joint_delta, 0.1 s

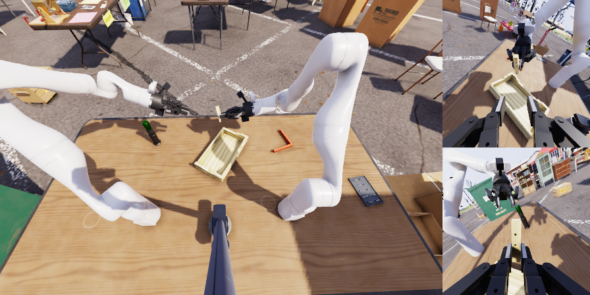R joints -1 44 -1 110 -81 79 -53, 476 -35 995, -5 97 -23, 90 -6 -43, 13. L joints -48 43 -54 105 -36 56 91, 468 156 1040, -2 -89 -45, -91 -16 38, 36. Camera -90 -2 1573, 54 -2 -84, -3 -100 0

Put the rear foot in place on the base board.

R553444546473568416381487 L509409541474577547431500
